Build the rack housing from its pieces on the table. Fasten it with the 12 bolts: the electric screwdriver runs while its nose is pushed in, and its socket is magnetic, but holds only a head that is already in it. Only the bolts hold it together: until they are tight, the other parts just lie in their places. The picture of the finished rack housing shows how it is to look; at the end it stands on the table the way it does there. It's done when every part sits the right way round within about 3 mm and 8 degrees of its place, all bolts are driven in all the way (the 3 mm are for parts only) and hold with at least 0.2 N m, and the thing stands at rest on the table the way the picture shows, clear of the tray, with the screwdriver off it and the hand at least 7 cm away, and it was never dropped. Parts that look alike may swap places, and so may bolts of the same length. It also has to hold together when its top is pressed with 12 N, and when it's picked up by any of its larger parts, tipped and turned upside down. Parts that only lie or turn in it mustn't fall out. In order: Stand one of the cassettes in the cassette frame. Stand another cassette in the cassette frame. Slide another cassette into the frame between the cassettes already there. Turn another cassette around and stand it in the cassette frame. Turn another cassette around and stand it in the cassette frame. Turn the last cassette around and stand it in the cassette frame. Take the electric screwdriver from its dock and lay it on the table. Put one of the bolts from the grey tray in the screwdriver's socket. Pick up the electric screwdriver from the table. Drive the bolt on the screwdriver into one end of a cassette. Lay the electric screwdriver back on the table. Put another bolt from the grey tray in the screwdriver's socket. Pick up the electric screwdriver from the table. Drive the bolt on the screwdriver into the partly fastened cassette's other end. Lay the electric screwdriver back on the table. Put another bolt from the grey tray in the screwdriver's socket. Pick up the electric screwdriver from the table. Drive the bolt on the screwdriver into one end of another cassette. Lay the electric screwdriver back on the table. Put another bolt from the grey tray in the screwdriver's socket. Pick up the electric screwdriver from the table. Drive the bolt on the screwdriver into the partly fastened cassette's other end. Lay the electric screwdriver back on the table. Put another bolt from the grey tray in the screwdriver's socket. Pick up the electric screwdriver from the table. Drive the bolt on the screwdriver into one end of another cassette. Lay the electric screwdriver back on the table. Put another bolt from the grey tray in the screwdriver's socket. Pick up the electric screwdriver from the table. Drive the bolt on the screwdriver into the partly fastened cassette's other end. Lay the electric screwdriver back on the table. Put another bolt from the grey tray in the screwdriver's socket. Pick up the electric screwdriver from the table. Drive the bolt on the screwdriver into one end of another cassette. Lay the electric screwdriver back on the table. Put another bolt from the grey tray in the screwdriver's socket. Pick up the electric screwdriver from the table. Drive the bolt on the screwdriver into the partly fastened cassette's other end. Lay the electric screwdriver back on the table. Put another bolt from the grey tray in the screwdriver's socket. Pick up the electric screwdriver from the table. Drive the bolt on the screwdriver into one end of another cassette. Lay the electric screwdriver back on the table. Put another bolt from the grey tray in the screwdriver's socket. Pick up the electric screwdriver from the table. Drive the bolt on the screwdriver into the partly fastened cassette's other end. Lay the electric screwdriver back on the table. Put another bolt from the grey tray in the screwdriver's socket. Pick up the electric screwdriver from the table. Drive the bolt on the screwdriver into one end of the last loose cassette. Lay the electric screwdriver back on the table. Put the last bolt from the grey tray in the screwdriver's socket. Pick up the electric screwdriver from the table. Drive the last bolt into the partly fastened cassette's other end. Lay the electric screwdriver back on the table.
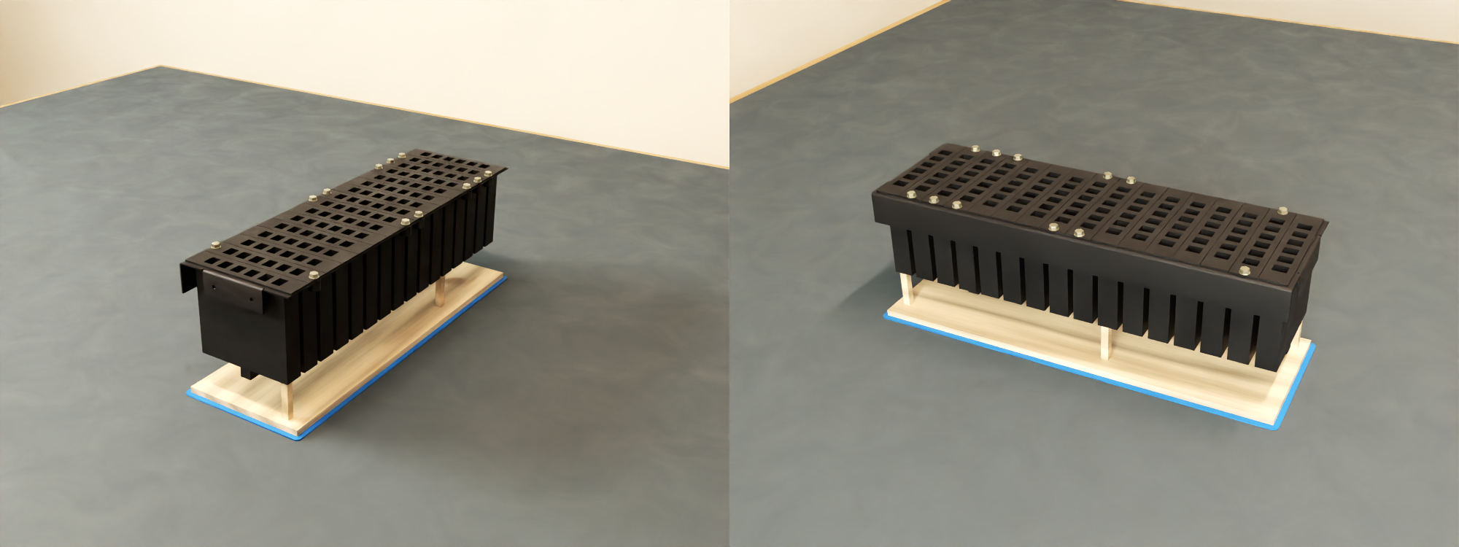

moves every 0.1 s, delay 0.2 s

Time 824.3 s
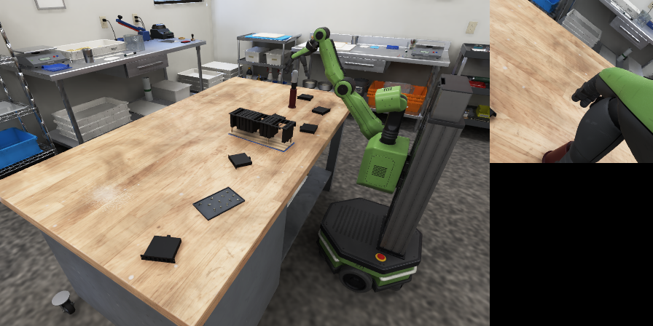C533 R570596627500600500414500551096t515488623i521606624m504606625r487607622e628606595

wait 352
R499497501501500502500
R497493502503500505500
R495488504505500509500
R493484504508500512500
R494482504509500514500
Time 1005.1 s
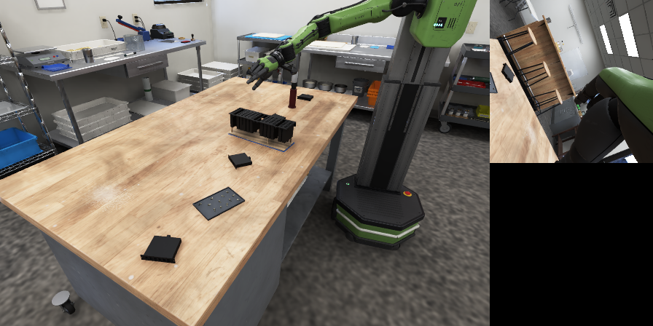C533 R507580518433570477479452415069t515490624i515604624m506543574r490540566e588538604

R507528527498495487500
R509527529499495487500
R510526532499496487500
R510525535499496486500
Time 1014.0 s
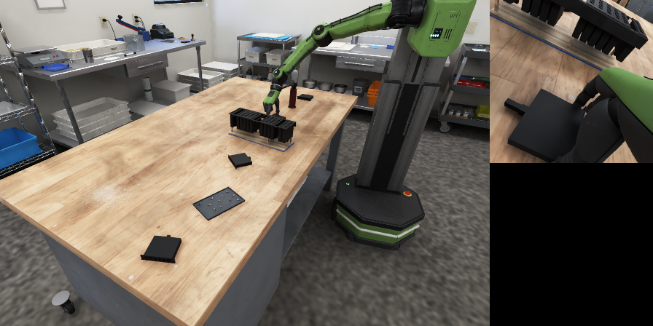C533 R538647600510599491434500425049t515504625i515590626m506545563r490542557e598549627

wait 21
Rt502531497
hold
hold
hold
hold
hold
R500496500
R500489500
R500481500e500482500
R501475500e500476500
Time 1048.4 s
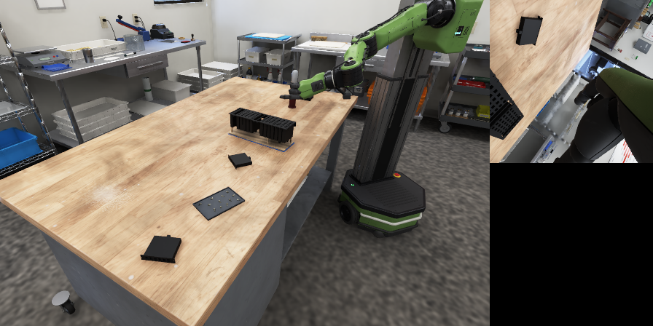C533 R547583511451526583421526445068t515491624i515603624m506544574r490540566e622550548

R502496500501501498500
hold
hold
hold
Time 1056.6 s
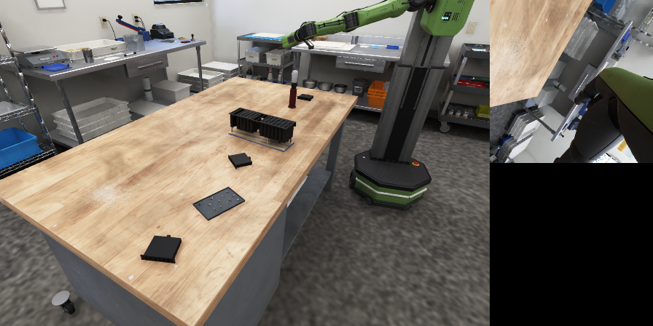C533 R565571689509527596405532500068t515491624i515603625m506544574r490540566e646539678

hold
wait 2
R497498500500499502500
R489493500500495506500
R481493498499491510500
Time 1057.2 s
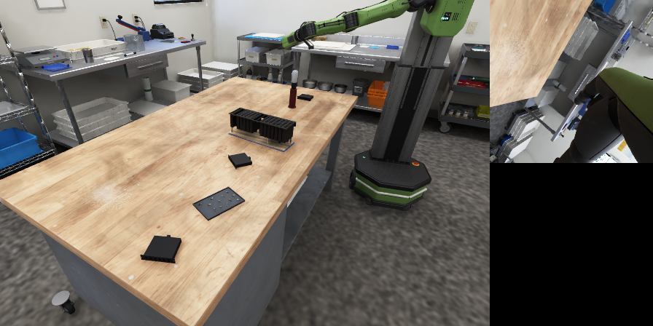C533 R565571689508527596405532499068t515491624i515603625m506544574r490540566e646539678

R478502494498487511500
R477511490496485511500
R479516488495484509500
R481518488494484508500
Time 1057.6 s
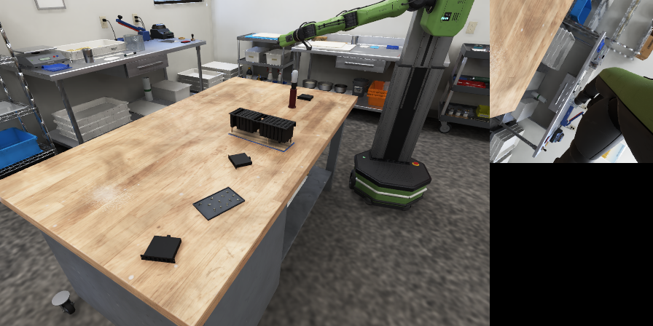C533 R556571688490529595403518485068t515491624i515603625m506544574r490540566e646538681

R483520489494484506500
R486521490493484505500
R489522490493485503500
R492523491492486502500
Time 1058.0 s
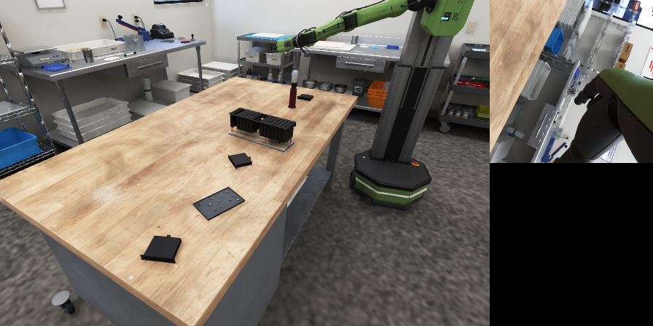C533 R547579683465534587408505461068t515491624i515603625m506544574r490540566e647539685

R495525492491486500500
R497525493491486499500
R500525494491487498500
R503525494491487496500
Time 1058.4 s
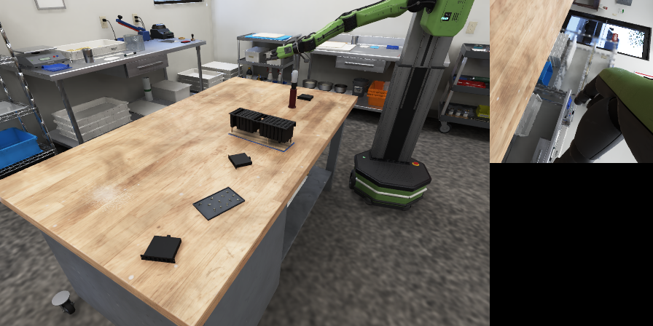C533 R543589678447543573418498442068t515491624i515603625m506544574r490540566e649540689

R506526494491487495500
R509526496491488493500
R513527497491489492500
R517527499490490490500
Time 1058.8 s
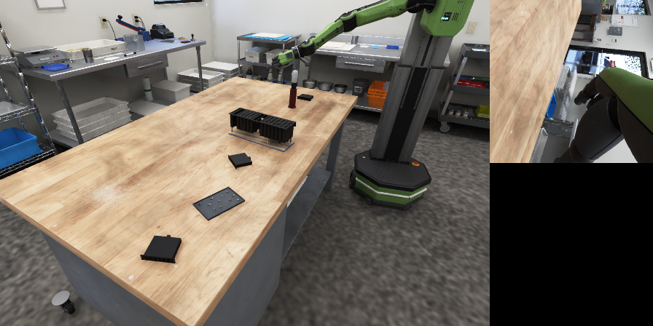C533 R544601675438555556431494428068t515491624i515603625m506544574r490540566e650540693

R519526501490490489500
R521525502491491488500
R524525503491492487500
R527523504491493486500
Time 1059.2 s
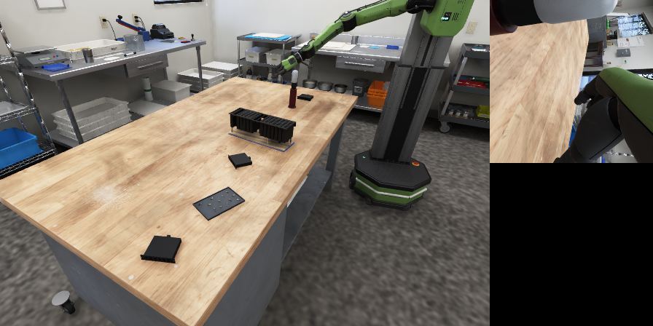C533 R552613674440571537441492419068t515491624i515603625m506544574r490540566e651540697

R530521506492493485500
R532520507492494483500
R535518508492495482500
R537516509493495481500
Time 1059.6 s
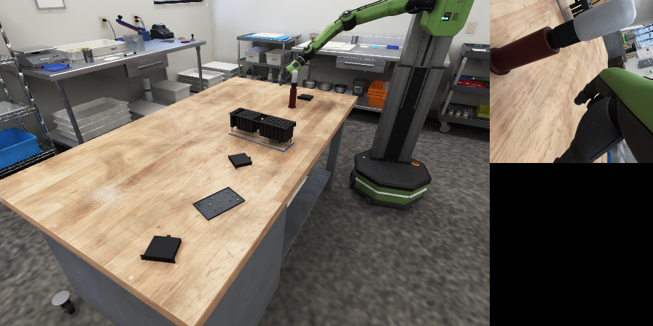C533 R564624675454586521449493414068t515491624i515603625m506544574r490540566e653539701

R541515510494496479500
R544513510494497478500
R546510510494497478500
R545508509495498478500
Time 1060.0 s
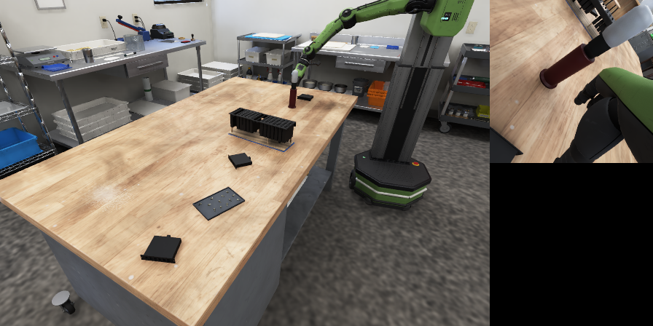C533 R582631678479597509453498412068t515491624i515603625m506544574r490540566e654537705

R540506506497499481500
R532503502498499485500
R523502499498499490500
R515501498499499493500
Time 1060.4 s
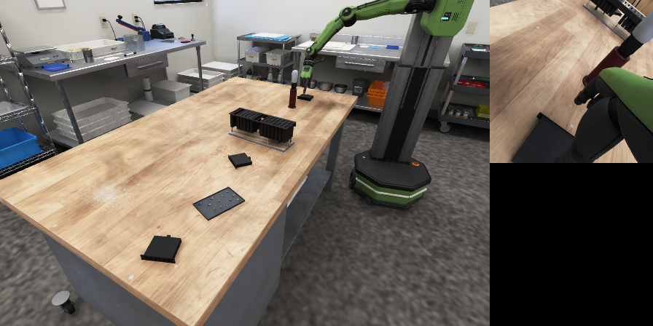C533 R601635681508600502456505410068t515491624i515603625m506544574r490540566e654534708

R507500499
hold
hold
hold
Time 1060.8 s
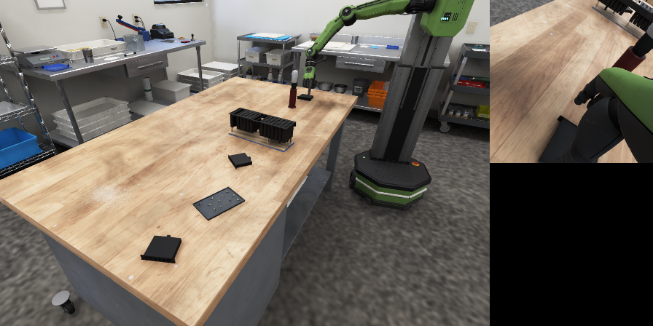C533 R606635680517599501457508410068t515491624i515603625m506544574r490540566e654533709

hold
Rt500499500i501500500m500500503
Ri504501500m499503520
Rt500498499i506502500m499524542
Rt500497499i506503500m500549545
Ri505502500m501557529
Rm501540509
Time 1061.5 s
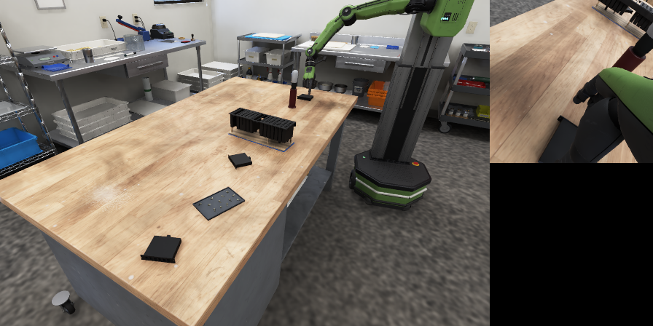C533 R606635680517599501457508410071t515490624i519604625m505548597r490540566e654533709

hold
hold
Rm500502499
hold
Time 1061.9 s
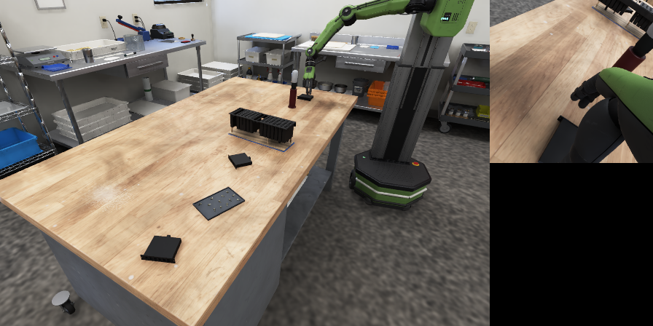C533 R606635680517599501458508410096t515487623i523606624m506605626r490540566e654533709

R501500500
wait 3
Rt500503501i500497501m500497500
R500501501499502501500
R499504502498504502500
R499508502497505502500
R498511502496507502500
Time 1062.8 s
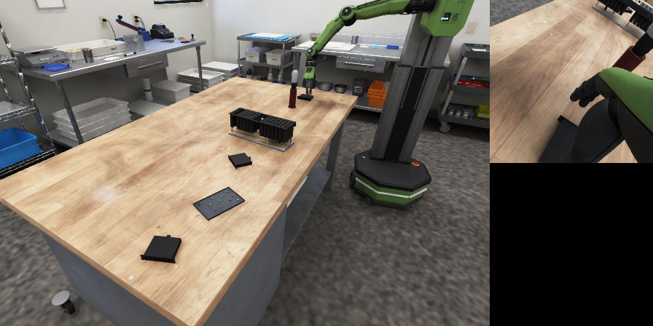C533 R607636680516599500456507410096t515489623i524604625m506604625r490540566e655534709

R498513502498506504500
R500514501501504506500
R501514500502502506500
R502513500503501506500
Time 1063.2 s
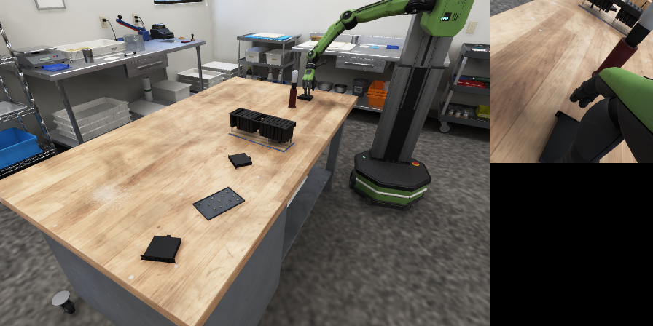C533 R606640681512599495449502414096t515490624i524603625m506604625r490540566e658539712

R501509499502501505500
R501506499502501503500
R500503499501500502500
hold
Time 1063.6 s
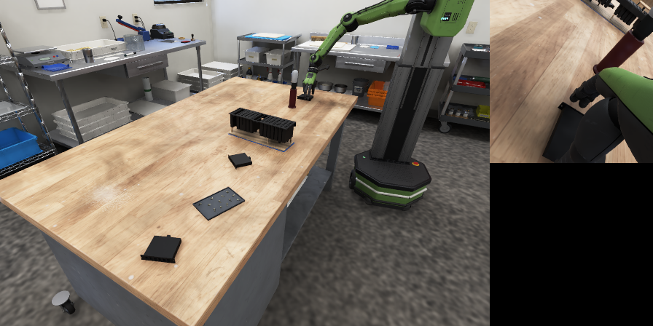C533 R606645681504600498447500415096t515490624i524603625m506604625r490540566e660542713

hold
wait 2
Rt500508500i500493500m500493500
Rt500513500i500487500m500487500
Rt500512500i500488500m500487500
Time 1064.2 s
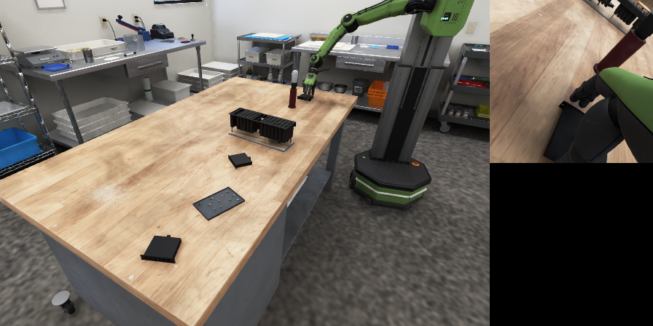C533 R606646681502600499447500415096t515491624i524603625m506603625r490540566e661543713

Rt500512500i500489500m500488500
Rt500502500i500499500m501500500
Rt500505500i500499500m501500500r500500499
Rt500509501i500498501m500498500r500500497
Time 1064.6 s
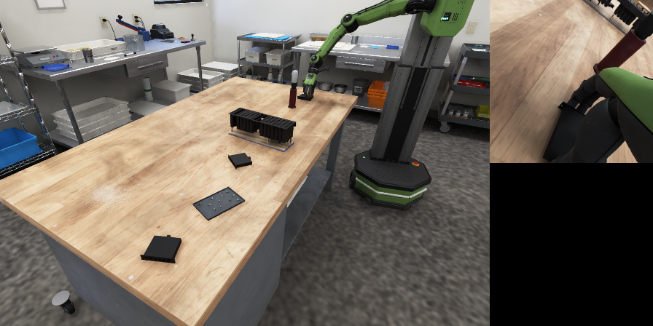C533 R606646681502600499447500415071t515504624i524589625m506590625r490540566e661543713

hold
Rt500511500i500493500m500494500r500500497
Rr500500497
hold
Rr500500497
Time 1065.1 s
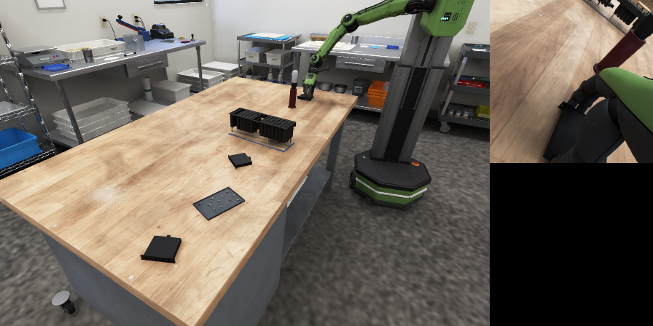C533 R606646681502600499447500415068t515506625i524589626m506589625r490540562e661543713

hold
Rt501513500i499493500r500501497
Rt501520499i499490500m500491499
Rt501521499i499489500
Rt501522498m499490499r500501499
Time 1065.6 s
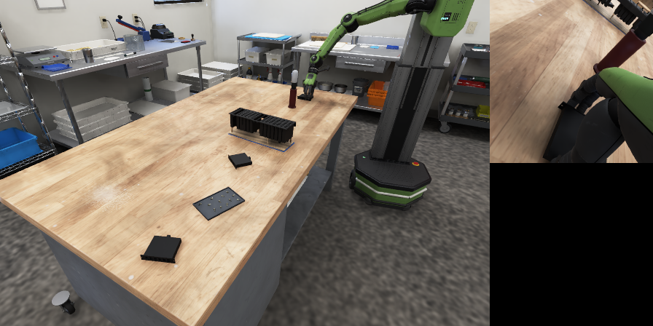C533 R606646681502600499447500415068t515506625i524588625m507589625r490540559e661543713

hold
Rr500501499
Rm500490499r500501499
hold
hold
hold
hold
hold
hold
hold
hold
hold
hold
hold
hold
Ri499488500
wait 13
R500498500
R500493500
R501486500e501486500
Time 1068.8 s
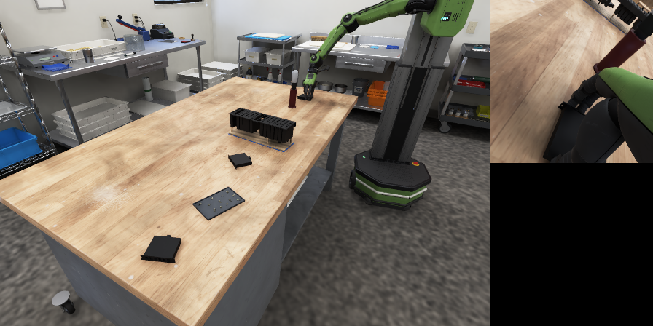C533 R606646681502600499447501415067t515507624i523588626m506589625r490543556e660543713

R501480501t501519497i500488499m500489498e501480501
R501473500t501518498i500489499e501474500
R501469500t501517498i500490499m500491499e501469500
R501466500t502515498i499493499m499493499e502467501
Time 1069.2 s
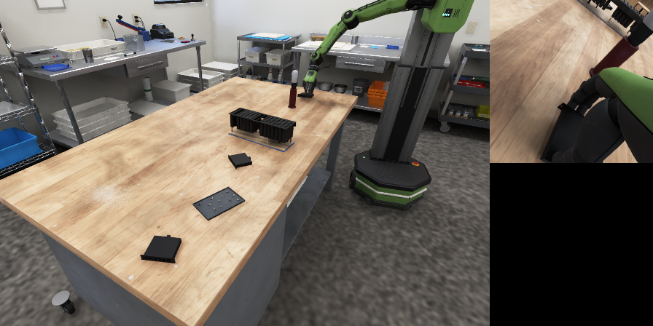C533 R606641681502600499447500415058t515512624i523585626m507586625r490543556e661537713

R501465500t502513499i499495500m499495500e503465502
R502465500t501510499i500496500m499496500e506466503
R503467500t501508499i500497500m500497500e508467504
R504471501i500495500m500495500e510471505
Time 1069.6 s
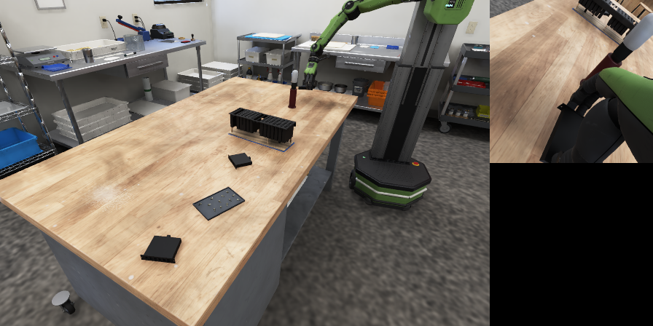C533 R605628681505600500448502415058t515511625i523584625m506585625r490543556e659524712

R505477500t499493500i500502500m500501500r500497510e511477506
R500502500500500500500t499492501e500502500
hold
hold
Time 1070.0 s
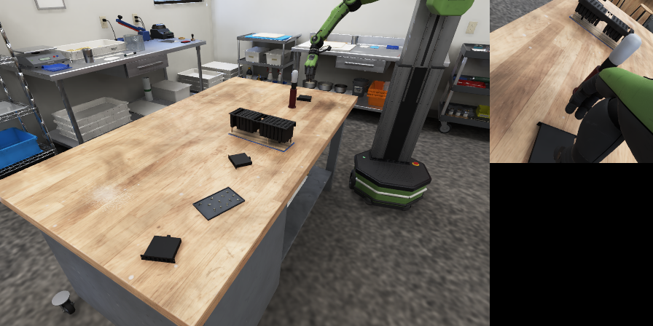C533 R605617681506600500448503414048t516518624i523580625m506581625r490542558e658514712

hold
hold
hold
hold
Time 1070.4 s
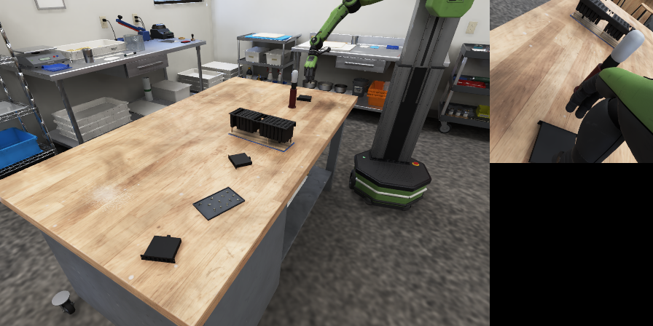C533 R605620681507600500449503414056t515511625i523582625m506582625r490540566e658516712

hold
hold
hold
hold
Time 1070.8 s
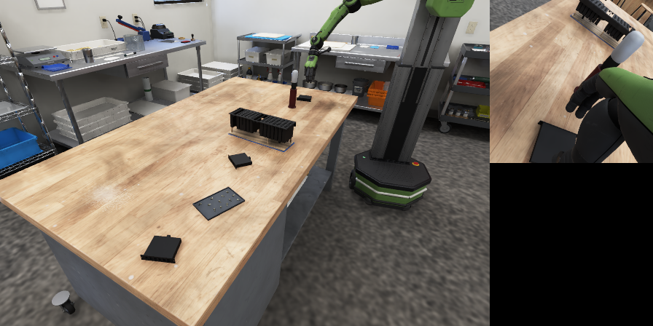C533 R605619681507600500449503414056t515511625i523582625m506582625r490540566e658516712

hold
hold
hold
hold
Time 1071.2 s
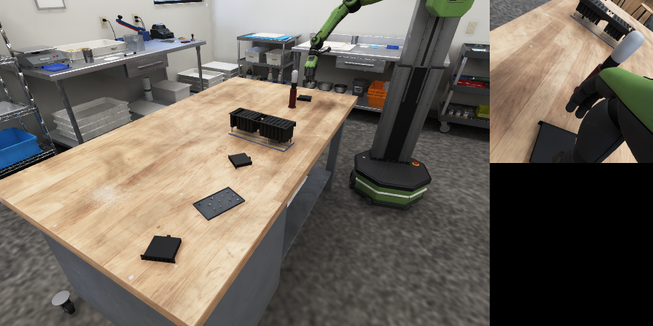C533 R605619681507600500449503414056t515511625i523582625m506582625r490540566e658516712

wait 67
R500497499499499499500t500497500i500503500m500503500
R498494499498498499500t500499500i500501500m500501500
R496489499496497498500t500492500i500508500m500508500
R495485500495496497500t500496500i500502500m500503500
R494482501495496496500t500492500i500508500m500508500
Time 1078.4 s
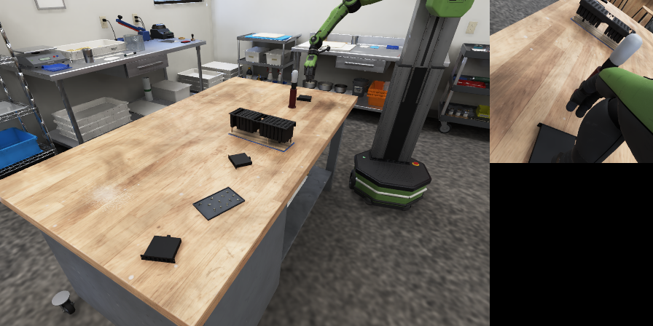C533 R604618681508600498450502413060t515509625i524584625m506584625r490540566e658516712

R495481500494496496500t500493500i500506500m500504500
R496481500494496497500t500491500i500509500m500509500
R497483501496496497500t500489499i500510500m500512500
R499487502497497498500i500508500m500510500
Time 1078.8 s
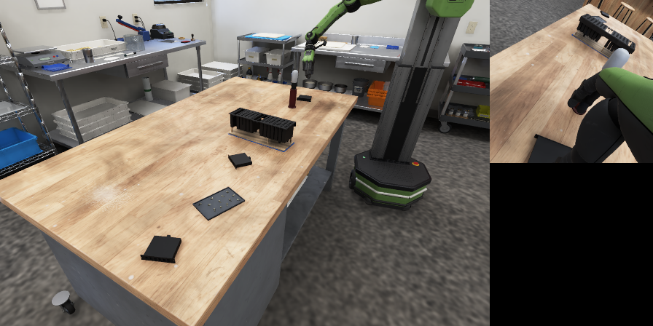C533 R602610681514599490456497410078t515500625i524593625m506592625r490540566e656515710

R500491501498498498500
R500495501i500501500
hold
hold
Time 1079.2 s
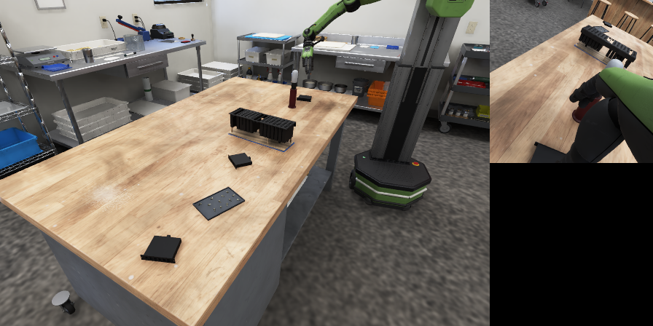C533 R601605681517598487459495409096t515490624i524603625m506603625r490540566e656515709

R501500500499500500500
hold
R500499500500500500500
R500500499
R500504499
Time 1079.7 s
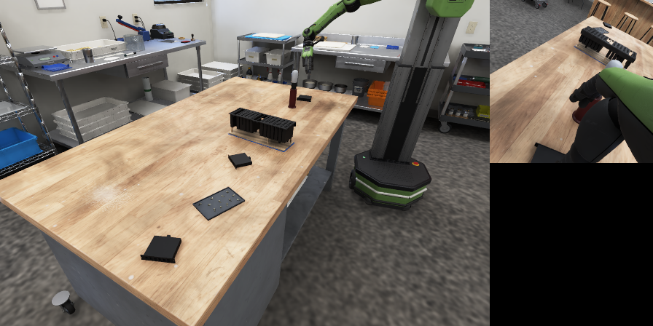C533 R602605681517597486459494409096t515490624i524603625m506603625r490540566e656515709

R500511500e500511500
R500519501e500519500
R500525500e500525500
R500529500e500529500
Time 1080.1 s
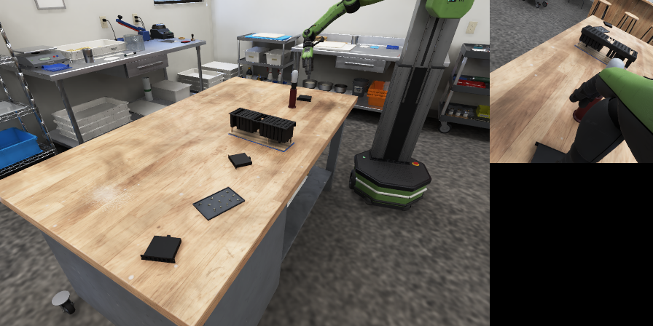C533 R602607681517598486459494409096t515490624i524603625m506603625r490540566e656517709

R499531500e499532499
R499532500e499535499
R499532500e497536498
R498530500e496535497
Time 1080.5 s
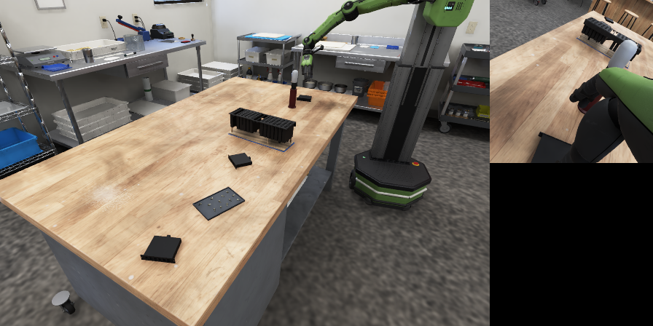C533 R602619681516598486458494409096t515490624i524603625m506603625r490540566e656528709

R497525500e495532496
R496519500e494527495
R497512500e495519496
hold
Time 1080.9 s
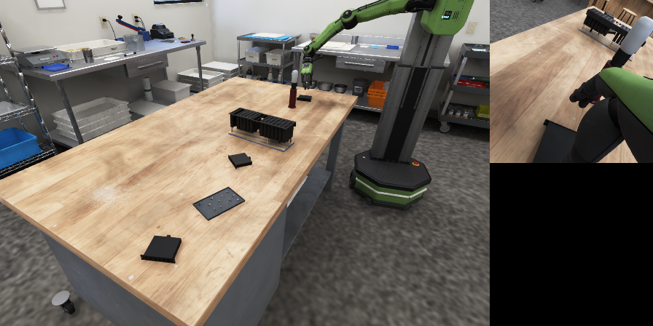C533 R602631681514598486458493410096t515490624i524603625m506603625r490540566e657539710

hold
hold
hold
hold
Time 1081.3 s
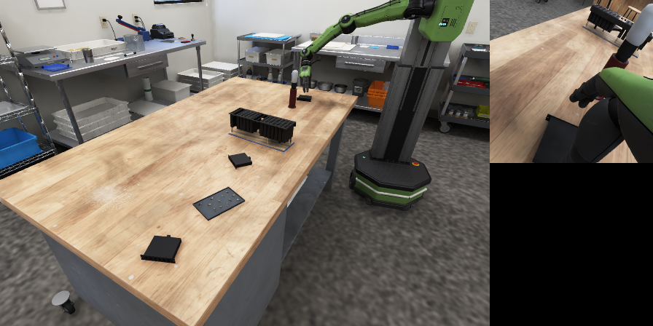C533 R601634681517598486459494409096t515490624i524603625m506603625r490540566e656544709

hold
R502502497502498501500
R505505491507494502500
R507505489509492502500
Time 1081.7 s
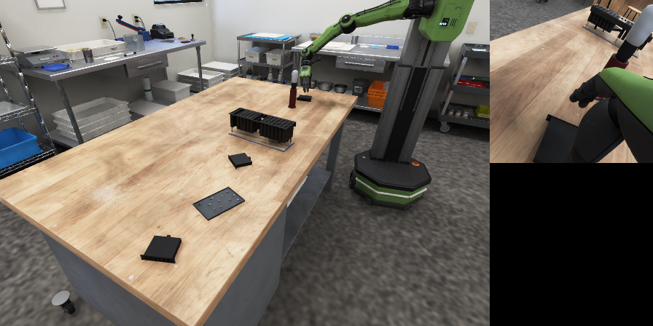C533 R601634681517598486459494409096t515490624i524603625m506603625r490540566e656544709

R507504491507494502500
R504503495504496501500
hold
hold
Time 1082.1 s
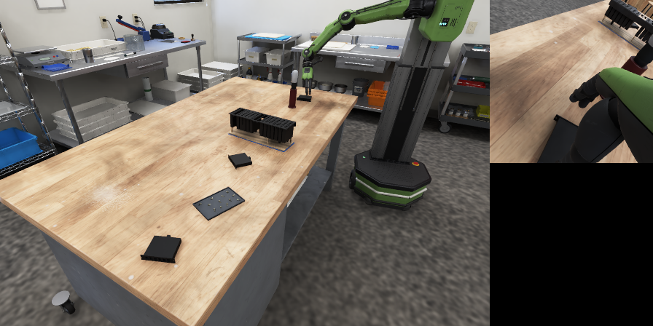C533 R604636678515599498468503405096t515490624i524603625m506603625r490540566e653539707

hold
hold
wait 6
R500501500500501500500
R500506500499502502500
